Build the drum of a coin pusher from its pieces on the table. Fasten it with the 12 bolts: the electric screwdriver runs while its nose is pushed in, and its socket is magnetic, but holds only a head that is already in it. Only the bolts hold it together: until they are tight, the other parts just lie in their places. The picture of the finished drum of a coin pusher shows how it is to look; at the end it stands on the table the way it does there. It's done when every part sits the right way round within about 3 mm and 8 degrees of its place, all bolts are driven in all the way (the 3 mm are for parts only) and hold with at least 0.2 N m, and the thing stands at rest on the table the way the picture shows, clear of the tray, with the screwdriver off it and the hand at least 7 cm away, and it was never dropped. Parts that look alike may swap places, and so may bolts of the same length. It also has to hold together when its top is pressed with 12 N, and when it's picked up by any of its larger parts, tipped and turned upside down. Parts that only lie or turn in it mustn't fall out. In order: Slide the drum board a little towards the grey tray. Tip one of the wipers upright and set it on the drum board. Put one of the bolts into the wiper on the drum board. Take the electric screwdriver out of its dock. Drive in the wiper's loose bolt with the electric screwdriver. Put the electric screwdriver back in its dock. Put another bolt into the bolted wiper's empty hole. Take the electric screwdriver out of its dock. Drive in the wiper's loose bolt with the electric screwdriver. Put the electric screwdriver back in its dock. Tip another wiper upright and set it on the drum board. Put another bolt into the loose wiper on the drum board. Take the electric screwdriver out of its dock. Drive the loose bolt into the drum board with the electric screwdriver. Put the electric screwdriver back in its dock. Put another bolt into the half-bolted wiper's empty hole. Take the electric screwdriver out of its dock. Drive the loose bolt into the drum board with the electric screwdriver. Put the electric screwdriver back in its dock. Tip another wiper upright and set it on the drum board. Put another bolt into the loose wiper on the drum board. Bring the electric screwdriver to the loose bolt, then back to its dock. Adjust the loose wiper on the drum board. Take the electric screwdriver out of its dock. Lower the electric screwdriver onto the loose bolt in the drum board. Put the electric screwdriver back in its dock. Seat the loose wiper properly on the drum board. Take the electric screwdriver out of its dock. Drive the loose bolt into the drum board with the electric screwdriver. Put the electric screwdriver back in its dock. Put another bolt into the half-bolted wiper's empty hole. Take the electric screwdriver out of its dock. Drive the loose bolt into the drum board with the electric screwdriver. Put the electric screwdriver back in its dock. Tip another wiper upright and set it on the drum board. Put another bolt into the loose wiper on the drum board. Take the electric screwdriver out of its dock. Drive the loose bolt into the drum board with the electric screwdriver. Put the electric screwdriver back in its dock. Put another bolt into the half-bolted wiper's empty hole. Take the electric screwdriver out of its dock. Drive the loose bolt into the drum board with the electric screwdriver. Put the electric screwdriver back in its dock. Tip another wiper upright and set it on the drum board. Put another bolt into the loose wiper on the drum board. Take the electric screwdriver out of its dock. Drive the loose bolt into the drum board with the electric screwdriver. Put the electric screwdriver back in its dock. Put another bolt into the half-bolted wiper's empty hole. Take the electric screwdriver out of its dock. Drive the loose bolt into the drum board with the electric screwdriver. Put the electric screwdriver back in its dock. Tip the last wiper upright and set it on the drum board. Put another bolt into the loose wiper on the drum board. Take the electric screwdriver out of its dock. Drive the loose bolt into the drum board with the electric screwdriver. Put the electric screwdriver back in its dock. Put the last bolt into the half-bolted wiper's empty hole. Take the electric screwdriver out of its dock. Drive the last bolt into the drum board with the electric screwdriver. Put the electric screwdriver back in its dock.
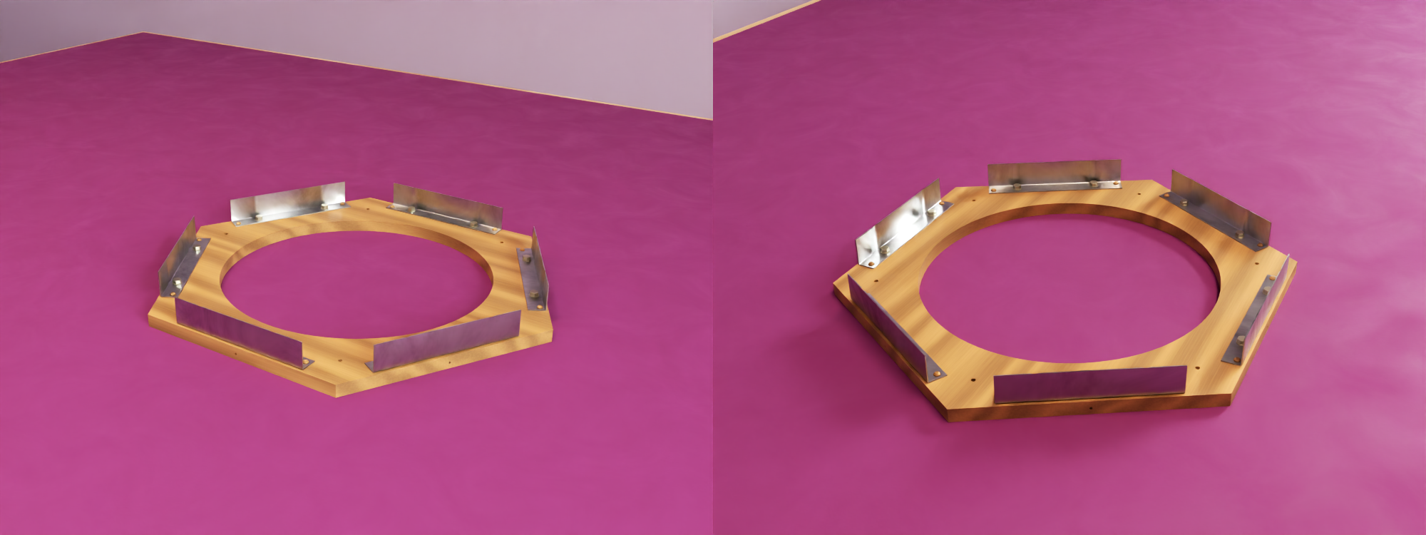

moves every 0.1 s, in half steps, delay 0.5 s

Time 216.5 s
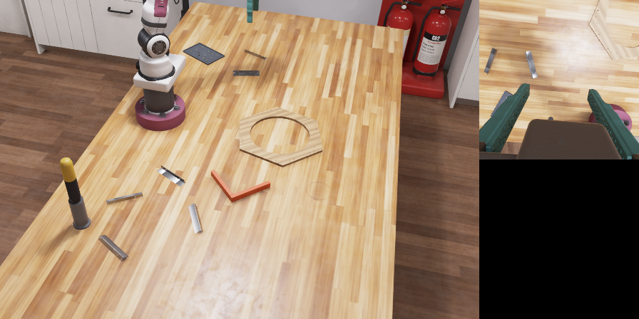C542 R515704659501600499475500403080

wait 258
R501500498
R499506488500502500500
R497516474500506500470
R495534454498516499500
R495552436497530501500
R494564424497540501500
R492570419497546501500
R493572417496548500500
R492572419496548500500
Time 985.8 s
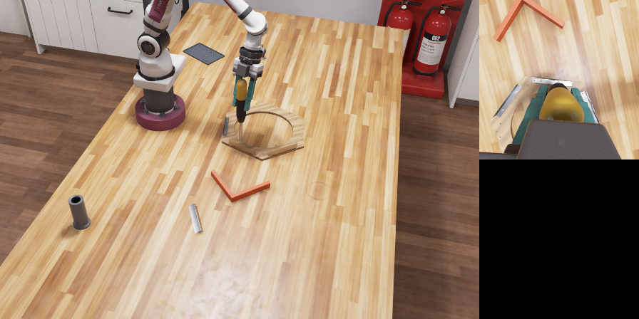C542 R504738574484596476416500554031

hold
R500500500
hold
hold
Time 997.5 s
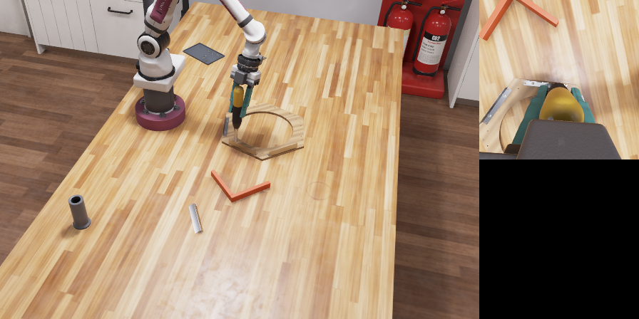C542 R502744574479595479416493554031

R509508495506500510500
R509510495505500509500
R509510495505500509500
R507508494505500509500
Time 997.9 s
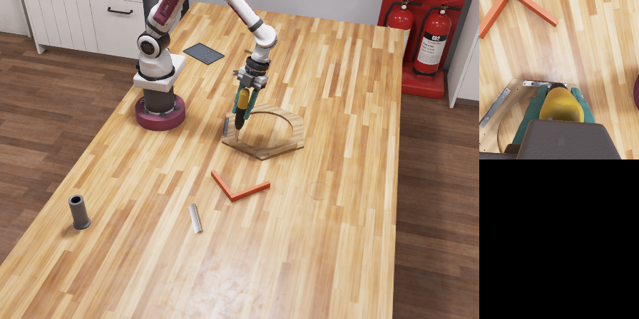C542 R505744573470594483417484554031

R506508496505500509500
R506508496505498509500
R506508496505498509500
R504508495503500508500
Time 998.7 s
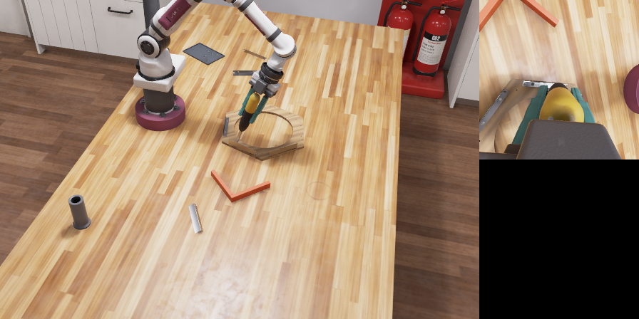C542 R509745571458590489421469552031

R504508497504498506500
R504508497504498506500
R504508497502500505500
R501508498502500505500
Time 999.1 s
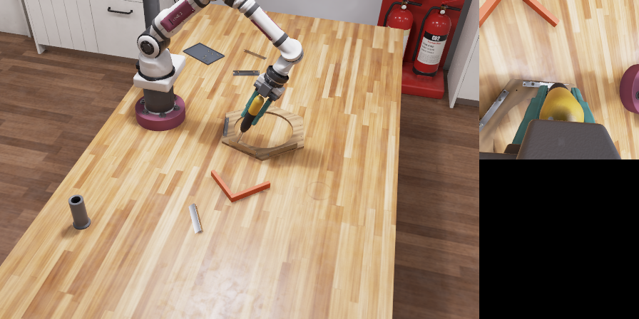C542 R510746570453588492422464552031

R501504498
R501500498
R501498498
R501494498
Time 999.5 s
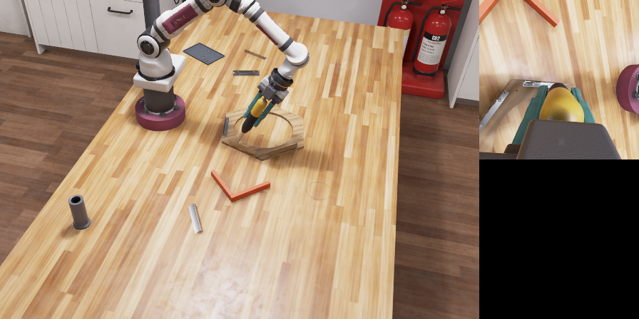C542 R512746569449586494424458550031

R504490497
R506484496
R508482497
R508482497
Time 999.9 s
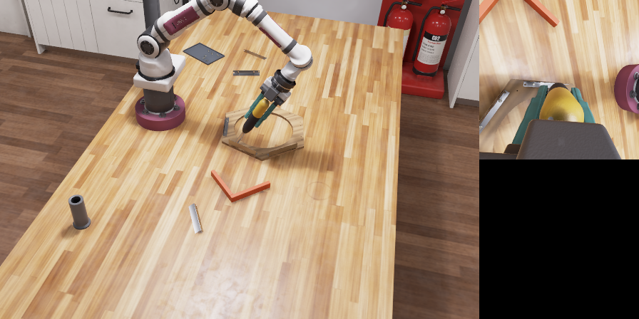C542 R513746569447585495425457550031

R505486498
hold
hold
hold
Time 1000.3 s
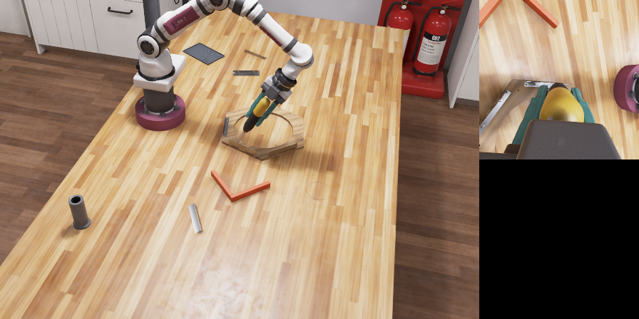C542 R513744568447585495425457550031

hold
hold
hold
hold
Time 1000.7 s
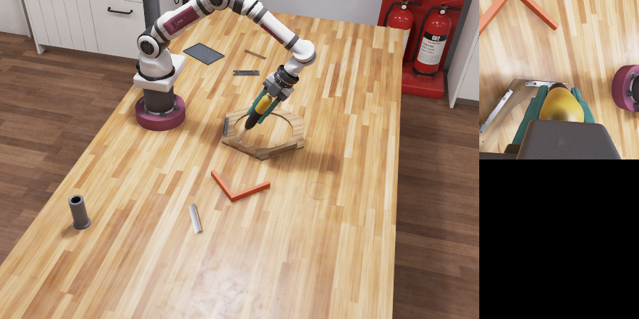C542 R514742568447585494425457550031

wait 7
R499496497
R498486490
R490476480
R464474463504500497500
R437478446509500495500
R420482436511498490500
R415482431512498488500
R413484432511496485500
R414482435511496485500
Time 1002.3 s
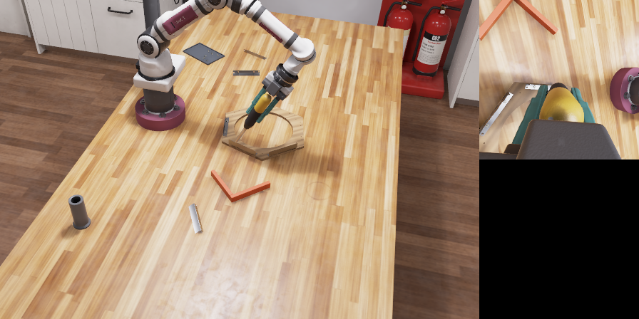C542 R511738564448585495425457550031

R413482437510496485500
R410480438507496486500
R407482439503496484500
R408482441501496483500
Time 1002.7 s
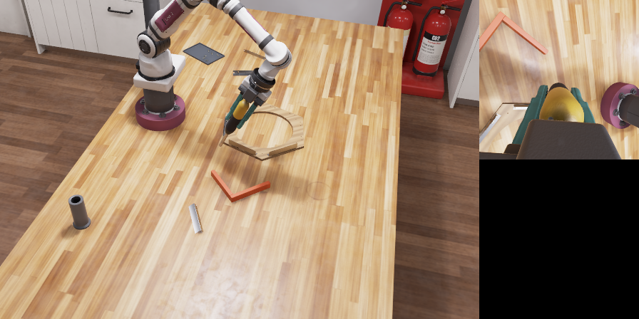C542 R497735552455589502421459546031

R407482443501496485500
R405482444498494486500
R405482444496494485500
R403482443493494486500
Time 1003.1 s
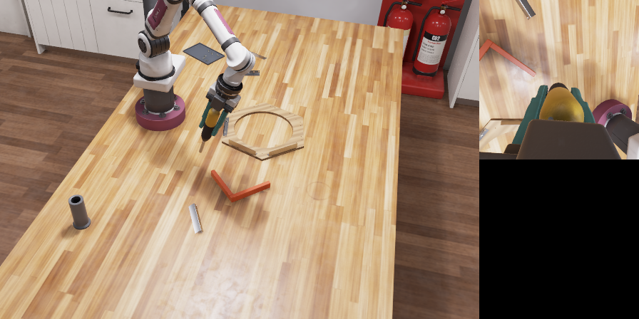C542 R476732537468595507414468541031

R402482445491496487500
R401482447488496488500
R400480446486494491500
R400480446484494492500
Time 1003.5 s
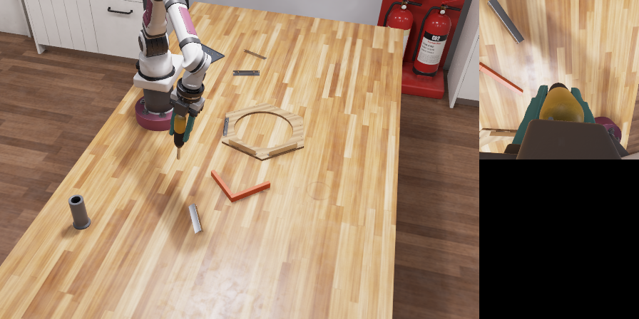C542 R457729526480598506410479538031

R399480448483496494500
R398480449479496497500
R399480448478496500500
R399480448478496505500
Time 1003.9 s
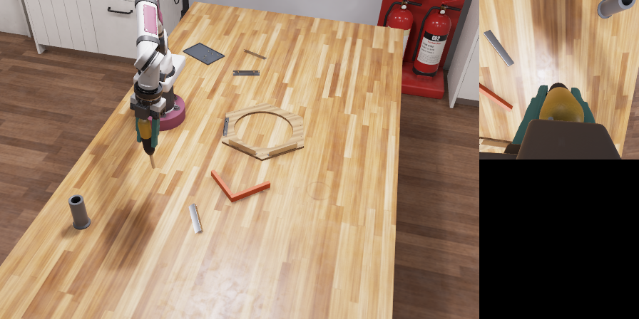C542 R436725515490600499407491535031

R408482452479498508500
R419488455481498508500
R437492461486498507500
R451496468
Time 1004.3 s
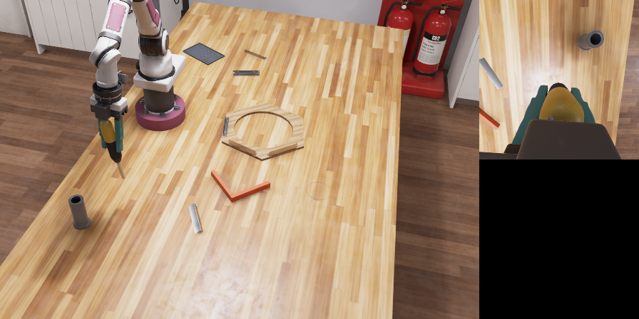C542 R416722505495599485406500533031

R467504476496500503500
R477514483
R489526490
R497540496
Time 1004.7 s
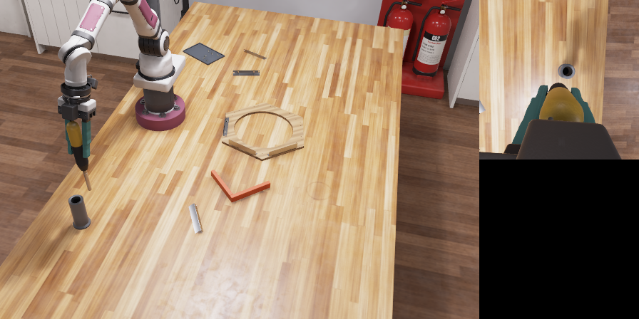C542 R401720497491596474405500531031

R500552500
R502560501
R501564503
R501560503
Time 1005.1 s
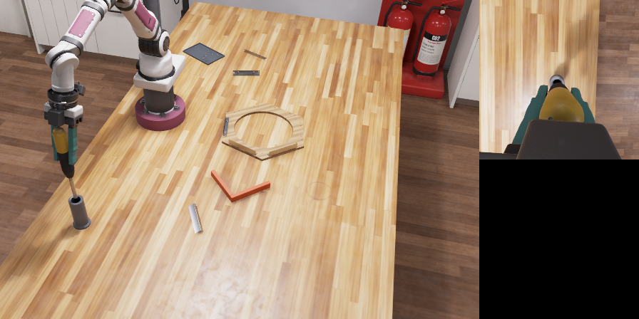C542 R394722492490596472405499531031

R501548503
R502532501
R500522500
R500518500500500500525
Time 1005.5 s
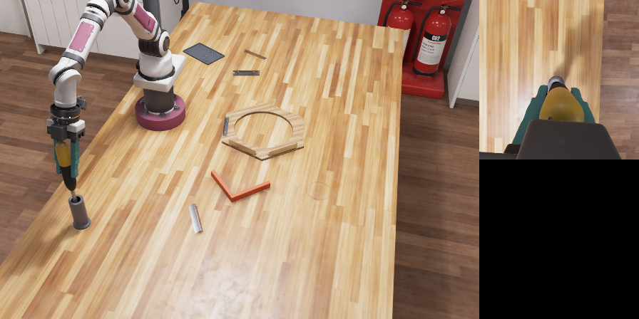C542 R394735492490595472405499531031

R500510500
hold
hold
hold
